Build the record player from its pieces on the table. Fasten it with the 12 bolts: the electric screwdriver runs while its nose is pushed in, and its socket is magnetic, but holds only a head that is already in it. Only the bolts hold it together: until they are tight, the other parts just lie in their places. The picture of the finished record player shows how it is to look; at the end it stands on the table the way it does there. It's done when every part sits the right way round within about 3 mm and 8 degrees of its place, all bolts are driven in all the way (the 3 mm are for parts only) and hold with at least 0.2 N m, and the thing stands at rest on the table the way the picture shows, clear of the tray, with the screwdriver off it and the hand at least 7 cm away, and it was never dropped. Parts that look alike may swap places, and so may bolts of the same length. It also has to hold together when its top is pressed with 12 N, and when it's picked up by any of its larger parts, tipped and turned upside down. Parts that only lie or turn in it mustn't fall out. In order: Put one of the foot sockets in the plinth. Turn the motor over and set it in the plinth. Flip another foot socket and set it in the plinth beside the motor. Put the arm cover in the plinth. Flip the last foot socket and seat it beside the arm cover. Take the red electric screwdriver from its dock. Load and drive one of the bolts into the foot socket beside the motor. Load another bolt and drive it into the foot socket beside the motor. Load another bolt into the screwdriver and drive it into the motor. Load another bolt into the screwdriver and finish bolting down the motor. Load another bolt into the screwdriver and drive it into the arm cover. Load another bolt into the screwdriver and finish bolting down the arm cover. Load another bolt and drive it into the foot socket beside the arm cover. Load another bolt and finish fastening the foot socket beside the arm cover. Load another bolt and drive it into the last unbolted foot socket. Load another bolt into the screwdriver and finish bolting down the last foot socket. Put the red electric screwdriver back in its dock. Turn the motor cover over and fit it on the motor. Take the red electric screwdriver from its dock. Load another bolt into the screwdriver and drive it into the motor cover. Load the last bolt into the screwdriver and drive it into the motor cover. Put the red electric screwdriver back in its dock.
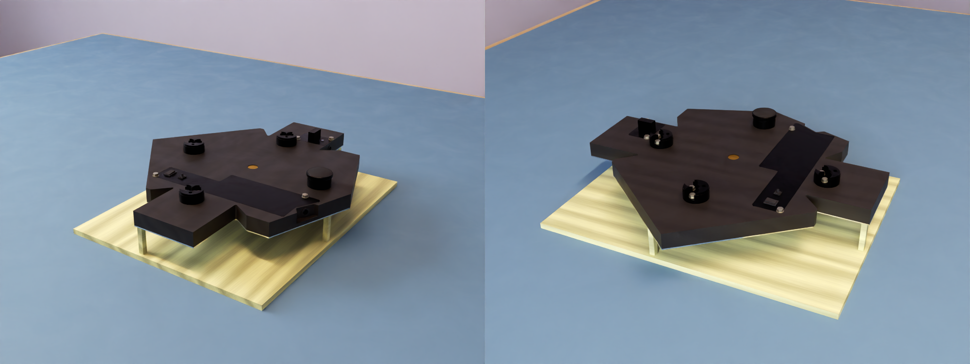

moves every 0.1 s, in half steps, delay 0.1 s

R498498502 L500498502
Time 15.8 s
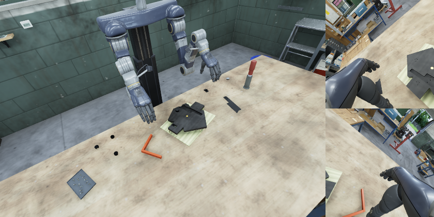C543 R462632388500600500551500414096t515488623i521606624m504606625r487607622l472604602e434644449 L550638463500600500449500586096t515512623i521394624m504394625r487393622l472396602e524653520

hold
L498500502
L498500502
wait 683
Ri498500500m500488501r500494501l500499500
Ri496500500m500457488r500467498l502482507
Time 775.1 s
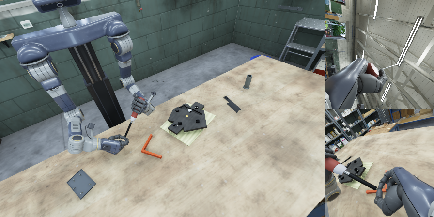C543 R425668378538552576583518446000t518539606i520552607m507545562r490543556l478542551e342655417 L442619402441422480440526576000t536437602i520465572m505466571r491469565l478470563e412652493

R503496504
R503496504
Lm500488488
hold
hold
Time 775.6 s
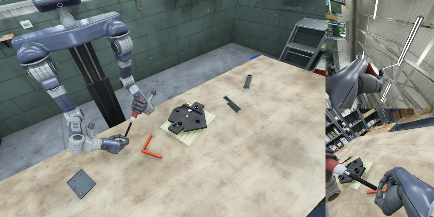C543 R426668379538552576583518447000t518539606i520552607m507545562r490543556l478542551e343654416 L442618402440422480440526576000t536437602i520465572m505466571r491469565l478470563e412652493

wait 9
R498498502
hold
R496500501
R498502500
R498502500
hold
hold
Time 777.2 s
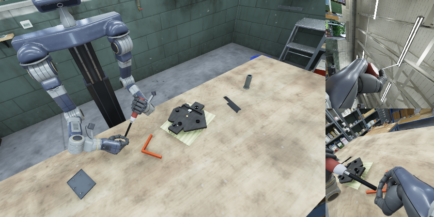C543 R425668378538552576583518447000t518539606i520552607m507545562r490543556l478542551e342655416 L441619402441422480440526576000t536437602i520465572m505466571r491469565l478470563e412652493

hold
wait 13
R498498502498502500500
R498498502494504501500
R496498503492504501500 Lm501488488
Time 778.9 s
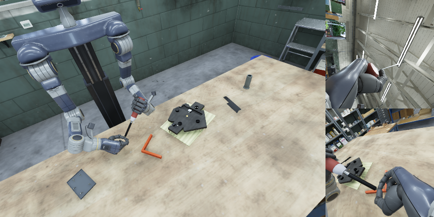C543 R425668378539554575582517445000t518539606i520552607m507545562r490543556l478542551e342655417 L442619402441422480440526576000t536437602i520465572m505466571r491469565l478470563e412652493

R496496503492506501500
R498498502494506503500
R498500502494504503500
Lm500488488
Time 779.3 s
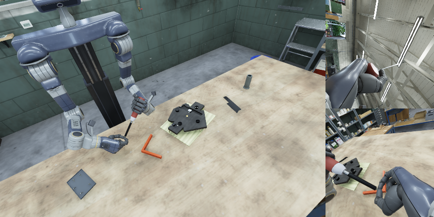C543 R425668378541558570579516441000t518539606i520552607m507545562r490543556l478542551e341655419 L441619402441422480440526576000t536437602i520465572m506466571r491469565l478470563e412652493

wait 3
Lm499488488
Ri500497499
hold
hold
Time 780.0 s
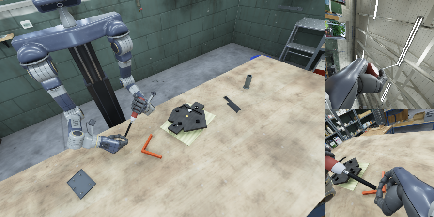C543 R425669378541558570579515441000t518539606i519552608m507545562r490543556l478542551e341655420 L442619402441422480440526576000t536437602i520465572m505466571r491469565l478470563e412652493

hold
Rt502505497
hold
hold
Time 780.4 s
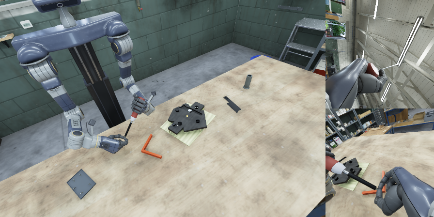C543 R425669378541558570579515441000t519539606i519552608m507545562r490543556l478542551e341655420 L442619402441422480440526576000t536437602i520465572m505466571r491469565l478470563e412652493

hold
Ll501490484
hold
hold
R500496502 Lm500488488
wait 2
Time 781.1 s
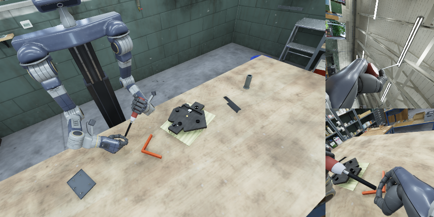C543 R425668378541558570579515441000t519539606i519552608m507545562r490543556l478542551e341655419 L442619402441422480440526576000t536437602i520465572m505466571r491469565l479470563e412652493

Rt500505497
hold
Ll500491485
hold
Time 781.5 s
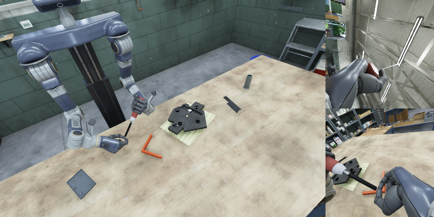C543 R425668378541558570579515441000t519539606i519552608m507545562r490543556l478542551e341655419 L442619402441422480440526576000t536437602i520465572m505466571r491469565l479470563e412652493

hold
hold
hold
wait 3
Ll500491485
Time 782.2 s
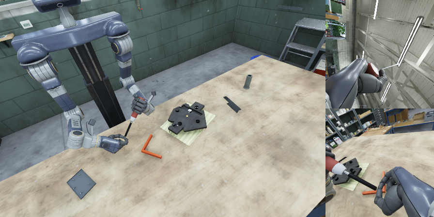C543 R425668378541558570579515441000t519539606i519552608m507545562r490543556l478542551e341655419 L442619402441422480440526576000t536437602i520465572m505466571r491469565l478470563e412652493

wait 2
R496500501
R496502499
R496504499
R496504499
R496504501
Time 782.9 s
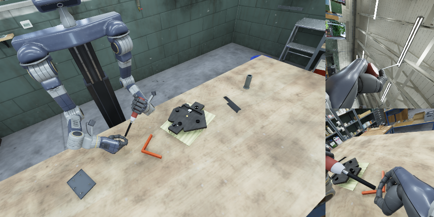C543 R425669378541558570579516441000t519539606i519552608m507545562r490543556l478542551e341655419 L442619402441422480440526576000t536437602i520465572m505466571r491469565l478470563e412652493

hold
hold
R498498500
hold
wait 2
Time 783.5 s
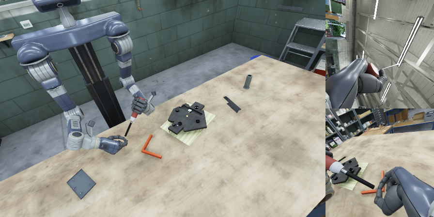C543 R424669377541558570579515441000t519539606i519552608m507545562r490543556l478542551e341655419 L442619402441422480440526576000t536437602i520465572m505466571r491469565l478470563e412652493

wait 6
Lr498487488
Rt500504497
hold
hold
hold
hold
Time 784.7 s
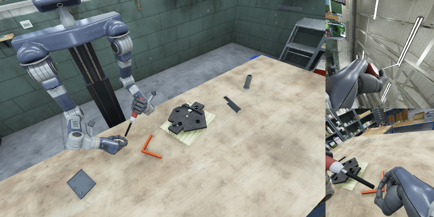C543 R424669377541558570579515441000t519539606i519552608m507545562r490543556l478542551e341655419 L442619402441422480440526576000t536437602i520465572m505466571r491469565l478470563e412652493

R496502501
R493506495 Lm501488488
R486514490 Li501491485
R480524485 Lr499487488
